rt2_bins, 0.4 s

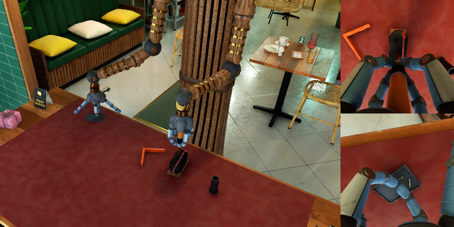R 401 -544 24, 0 0 -100, 80 60 0, 5, tips 0 -13 163, 145 0 159, 0 12 163, -146 0 157. L 518 153 195, 2 -1 -100, -82 57 -2, 24, tips 0 25 178, 21 1 177, 0 -19 178, -22 -3 177. Base. Camera 1623 720 1267, -70 -40 -58, -52 85 4

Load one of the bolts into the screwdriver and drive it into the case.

0 128 128 128 128 128 128 248 128 128 128 128 128 128 128 128 128 128 128 128 128 128 130 128 128 128 242 128 128 128 128 128 128 128 128 128 128 128 128 128 128 128
